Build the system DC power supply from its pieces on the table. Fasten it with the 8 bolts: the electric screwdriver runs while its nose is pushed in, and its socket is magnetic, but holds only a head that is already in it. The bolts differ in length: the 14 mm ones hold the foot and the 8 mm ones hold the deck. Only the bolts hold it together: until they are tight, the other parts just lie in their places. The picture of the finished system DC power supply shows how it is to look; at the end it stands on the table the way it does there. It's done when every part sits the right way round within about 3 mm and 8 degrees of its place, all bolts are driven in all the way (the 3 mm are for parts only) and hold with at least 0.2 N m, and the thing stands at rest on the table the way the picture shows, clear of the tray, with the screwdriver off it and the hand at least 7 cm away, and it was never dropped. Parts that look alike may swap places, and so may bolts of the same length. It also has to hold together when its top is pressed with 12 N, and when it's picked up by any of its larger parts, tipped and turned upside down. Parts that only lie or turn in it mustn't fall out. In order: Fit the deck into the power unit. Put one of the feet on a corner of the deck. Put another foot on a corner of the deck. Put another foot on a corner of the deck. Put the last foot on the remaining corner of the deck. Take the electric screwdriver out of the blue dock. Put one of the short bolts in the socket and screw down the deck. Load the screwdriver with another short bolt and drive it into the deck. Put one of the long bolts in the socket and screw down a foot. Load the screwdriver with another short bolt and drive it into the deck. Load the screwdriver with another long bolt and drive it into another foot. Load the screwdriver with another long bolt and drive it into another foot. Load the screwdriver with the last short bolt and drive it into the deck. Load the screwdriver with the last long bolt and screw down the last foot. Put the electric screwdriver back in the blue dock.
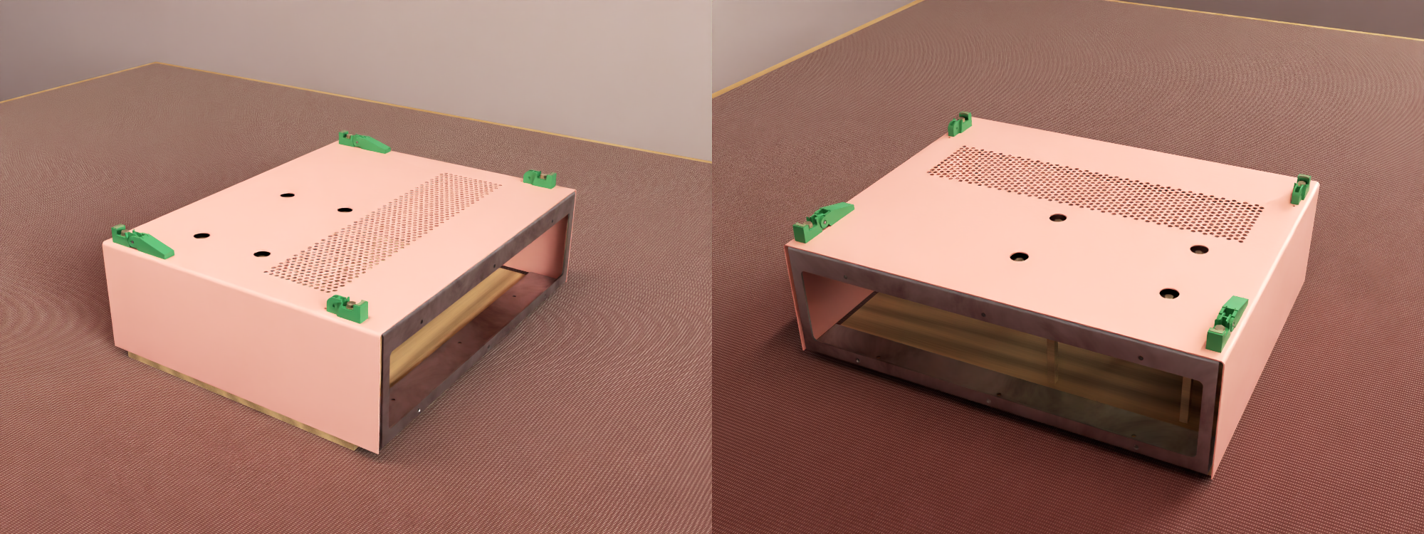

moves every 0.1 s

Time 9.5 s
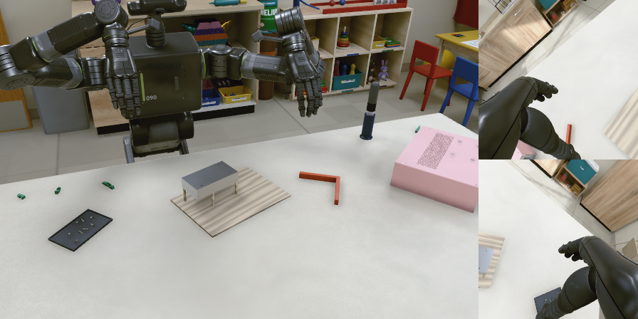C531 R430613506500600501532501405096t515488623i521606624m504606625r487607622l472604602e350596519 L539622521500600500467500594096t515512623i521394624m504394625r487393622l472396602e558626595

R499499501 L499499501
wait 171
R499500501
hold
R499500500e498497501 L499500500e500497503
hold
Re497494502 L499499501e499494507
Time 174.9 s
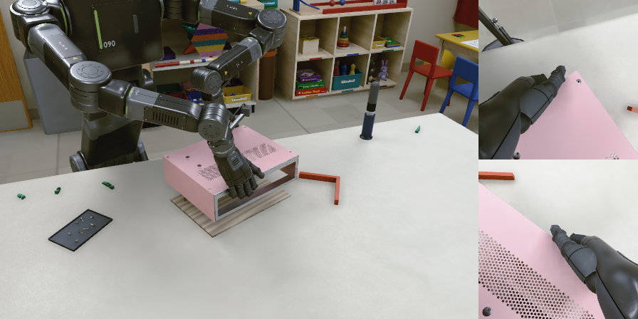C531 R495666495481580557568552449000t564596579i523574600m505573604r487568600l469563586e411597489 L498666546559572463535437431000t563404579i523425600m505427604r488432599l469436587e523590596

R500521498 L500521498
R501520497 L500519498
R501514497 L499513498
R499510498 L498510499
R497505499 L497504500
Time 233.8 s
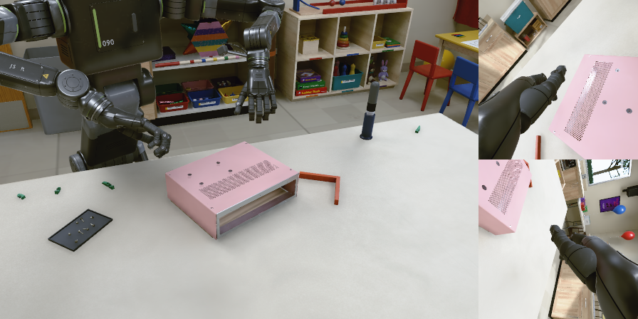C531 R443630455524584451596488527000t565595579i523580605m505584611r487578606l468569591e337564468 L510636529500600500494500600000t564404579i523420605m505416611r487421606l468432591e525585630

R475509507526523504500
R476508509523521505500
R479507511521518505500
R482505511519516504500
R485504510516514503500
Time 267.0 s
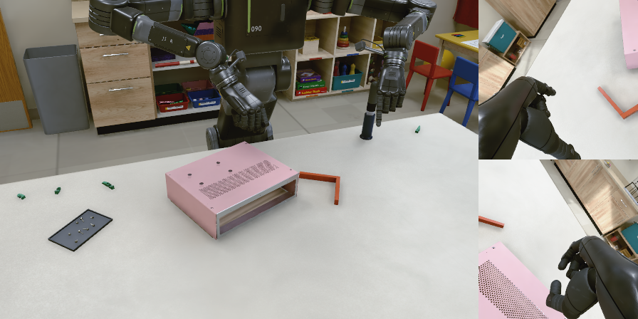C531 R507633503504600500581497441009t518530606i518564607m506543574r490540566l478539559e414565539 L602636534500600500528500596072t515512623i515395624m507456574r490460566l479461560e651584624

R542470506500498490500
R542467505501501487500e516494489
R536468502502505485500
R526472498503508484500
R514479495504511484500
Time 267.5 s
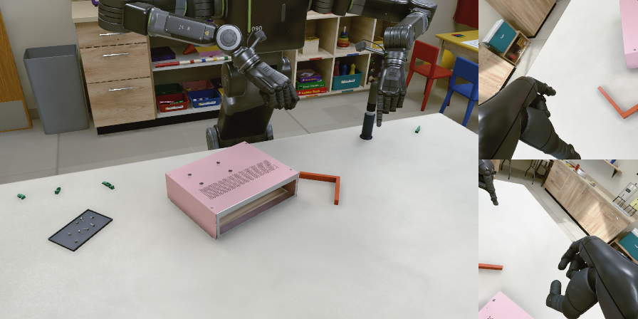C531 R527618504526597502576481438009t518530606i518564607m506543574r490540566l478539559e421563534 L603636534500600500528500596072t515512623i515395624m507456574r490460566l479461560e651585624

R501489492505514487500
R490498489505516489500
R481507487505517491500
R474514486506518493500
R467521487506518494500
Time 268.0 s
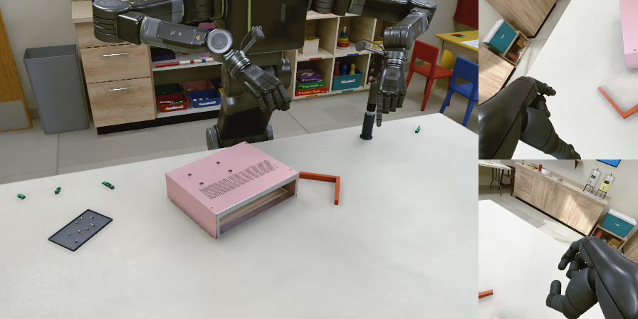C531 R523618498543590500551476417009t518530606i518564607m506543574r490540566l478539559e415571538 L603636534500600500528500596072t515512623i515395624m507456574r490460566l479461560e651585624

R462526488506518496500e480514518
R458530491506518498500
R457532494505517499500
R456534497505517500500
R456532500505516501500
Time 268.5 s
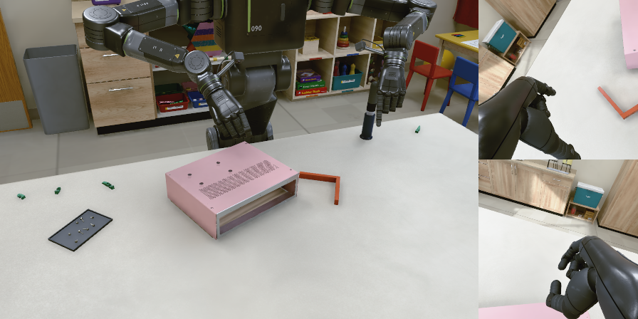C531 R503633494547588495522483404009t518530606i518564607m506543574r490540566l478539559e404578548 L602636534500600500528500596072t515512623i515395624m507456574r490460566l479461560e651584624

R455531502505515502500
R454531504504514502500t500499500i500501500
R454531505504513503500
R454530507505512503500
R454529508505512504500
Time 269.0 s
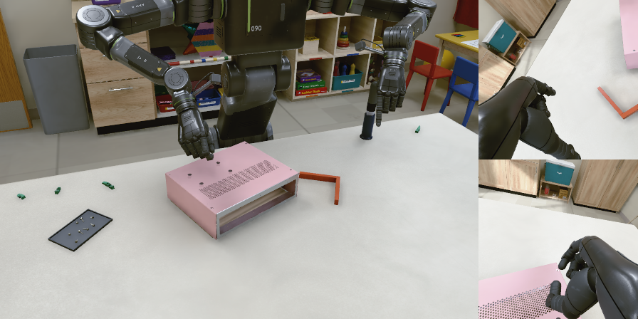C531 R480649495542591492498492400010t518529606i518565607m506543574r490540566l478539559e397579559 L602636534500600500528500596072t515512623i515395624m507456574r490460566l479461560e651584624

R453529511504513504500
R455529513504512504500
R456527515504512505500
R454527516504511505500
R453526518504511505500
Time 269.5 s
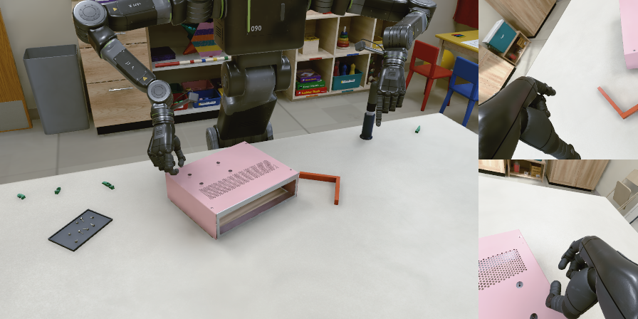C531 R456664501533594491477498403010t518529606i518565607m506543574r490540566l478539559e392578567 L602636534500600500528500596072t515512623i515395624m507456574r490460566l479461560e651584624

R453525520504511505500
R455523521504511506500
R454521522504511506500
R455519523504510506500
R455517524504510507500
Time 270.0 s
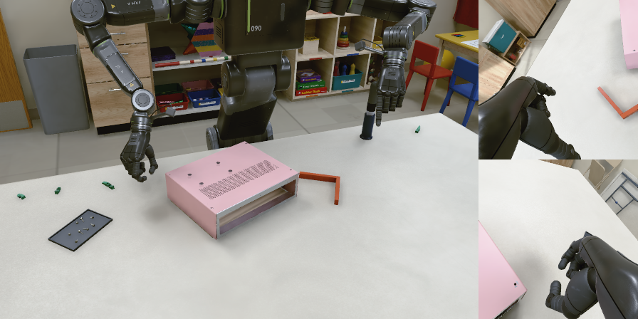C531 R432676512522597492459502409010t518529606i518565607m506543574r490540566l478539559e389575574 L602636534500600500528500596072t515512623i515395624m507456574r490460566l479461560e651584624

R456516526504510507500
R455514527504510507500
R454513528504510507500e496495512
R454512529504509507500
R457512529504509507500
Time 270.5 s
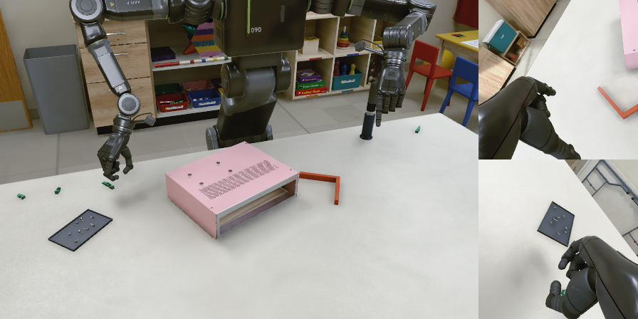C531 R408685525509599496444502417010t518529606i518565607m506543574r490540566l478539559e387572579 L602636534500600500528500596072t515512623i515395624m507456574r490460566l479461560e651585624

R458513528504509507500
R466520523503507506500
R481527514502504504500
R493529506
R499524501e508517481
